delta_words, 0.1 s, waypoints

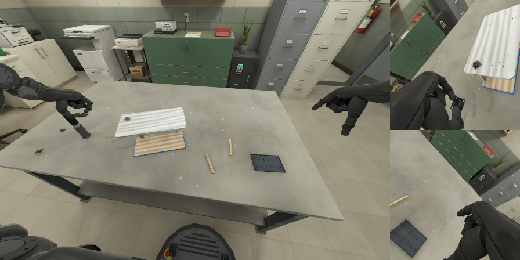R 424 275 313, 0 100 1, -11 -1 99, 71, tips 15 -12 123, 15 105 124, 6 43 74, -10 40 66, -21 39 60. L -462 340 416, -1 100 0, -51 0 -86, 5, tips 17 -33 106, 18 -61 108, 7 -45 63, -10 -43 56, -22 -42 51. Base. Head 9 43. Camera 1368, -1 72 69, 100 1 0

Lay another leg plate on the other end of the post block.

R right 0 tipaway 0t500500500i501500500m500501500r500500501l500500501 L right 63 down 3 away 25 cw 10 tipright 1 close 5t501496497i501506497m500500501r500500500l500500500
